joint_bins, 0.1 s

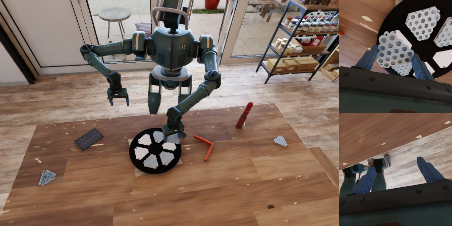R joints 69 79 -77 127 -98 87 45, 341 -320 123, 0 0 -100, 5 -100 0, 92. L joints 91 4 -104 51 -80 80 -110, 578 29 113, -1 0 -100, 40 -92 0, 74. Torso joints 358. Base. Camera 1150 1 983, -66 0 -75, -4 100 4

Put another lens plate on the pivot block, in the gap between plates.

128 128 128 128 128 128 128 213 123 124 127 123 126 125 124 160 128 128 128 128
